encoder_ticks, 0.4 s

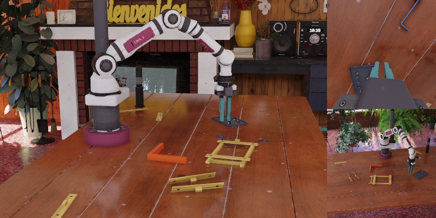R joints -29 53 78 -16 57 79, 428 231 44, 0 -1 -100, -91 -41 0, 14. Camera 556 -1611 514, -20 95 -23, 98 20 -1
1722,2647,2940,1865,2702,2952,14

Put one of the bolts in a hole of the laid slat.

1632,2695,2853,1856,2750,2929,12
